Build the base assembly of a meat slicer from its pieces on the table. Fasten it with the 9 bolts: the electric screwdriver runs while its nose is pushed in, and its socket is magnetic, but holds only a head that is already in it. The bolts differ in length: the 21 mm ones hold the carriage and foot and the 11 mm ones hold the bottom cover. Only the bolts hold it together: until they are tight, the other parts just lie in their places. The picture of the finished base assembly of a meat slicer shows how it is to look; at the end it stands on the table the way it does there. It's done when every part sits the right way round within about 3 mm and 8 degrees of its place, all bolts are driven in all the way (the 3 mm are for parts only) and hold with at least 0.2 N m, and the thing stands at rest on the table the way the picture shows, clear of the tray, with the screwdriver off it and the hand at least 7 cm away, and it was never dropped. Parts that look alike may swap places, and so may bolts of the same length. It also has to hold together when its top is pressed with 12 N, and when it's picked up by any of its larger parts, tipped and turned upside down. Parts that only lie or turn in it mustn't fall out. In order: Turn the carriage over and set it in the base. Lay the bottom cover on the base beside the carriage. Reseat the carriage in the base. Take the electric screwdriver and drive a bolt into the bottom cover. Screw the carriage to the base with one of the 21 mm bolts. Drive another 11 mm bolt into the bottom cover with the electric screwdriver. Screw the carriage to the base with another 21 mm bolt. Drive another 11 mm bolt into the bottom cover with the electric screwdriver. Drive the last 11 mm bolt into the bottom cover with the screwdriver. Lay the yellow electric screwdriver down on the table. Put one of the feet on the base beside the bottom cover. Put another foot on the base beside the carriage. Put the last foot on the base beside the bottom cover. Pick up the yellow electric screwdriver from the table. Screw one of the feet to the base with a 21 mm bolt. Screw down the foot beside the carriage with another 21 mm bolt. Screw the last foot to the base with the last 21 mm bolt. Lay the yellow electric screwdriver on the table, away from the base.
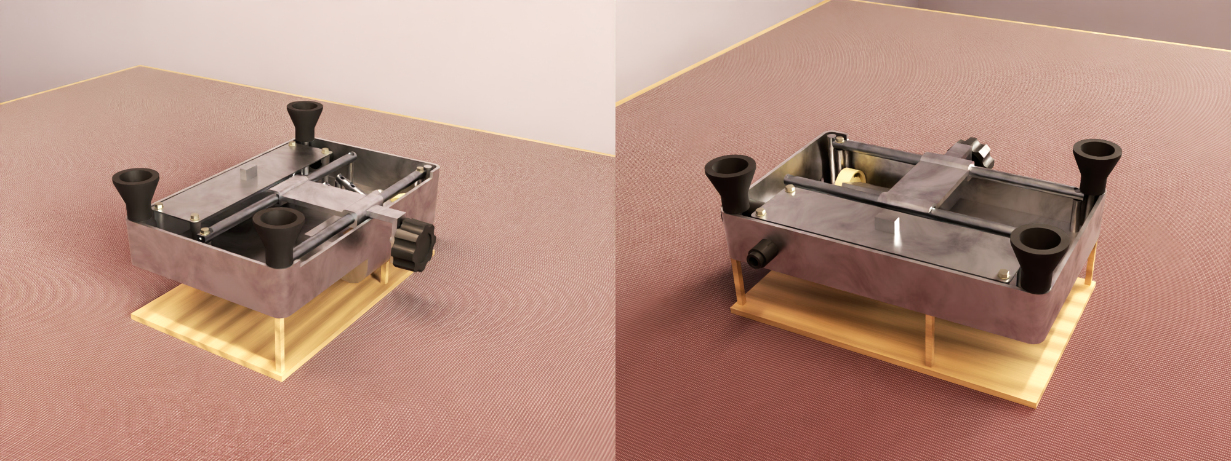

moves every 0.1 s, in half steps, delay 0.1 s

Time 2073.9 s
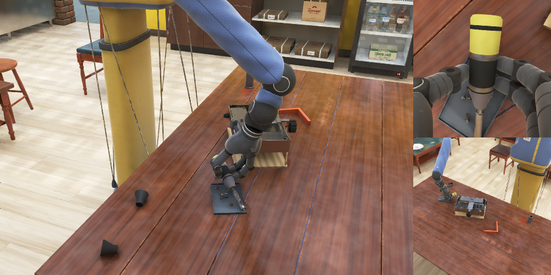C529 R515676509465591521586522546031t500473677i515527678m485527678e469520514

hold
hold
hold
hold
hold
hold
hold
hold
hold
hold
hold
hold
hold
hold
hold
Ri500483494
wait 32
R498492504
R496484508
R500476512
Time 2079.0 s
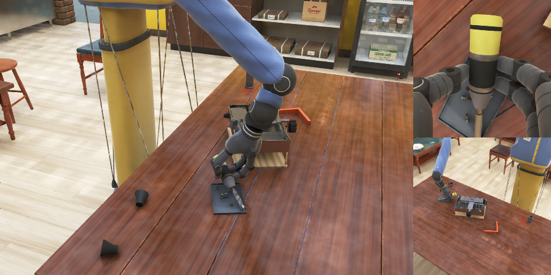C529 R515676509465591521586523546031t500473677i515527678m485527678e469520514

R510470512504500502500
R520468512506500502500
R522470510506500502500
R516476508506500504500
hold
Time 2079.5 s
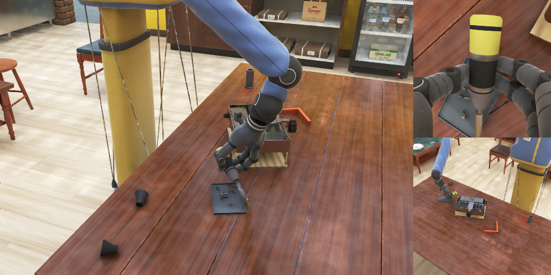C529 R519670511464590524586522547031t500473677i515527678m485527678e470518514

hold
R498494502
hold
hold
hold
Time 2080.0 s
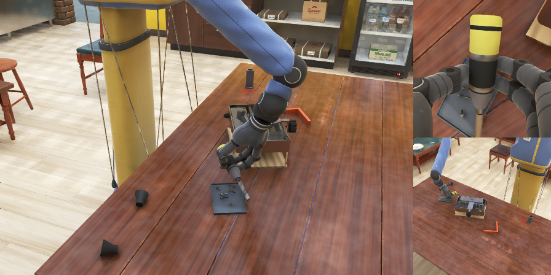C529 R519668512463589525586522547031t500473677i515527678m485527678e472518515

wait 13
Rt500522491
hold
hold
Rt500521492
hold
hold
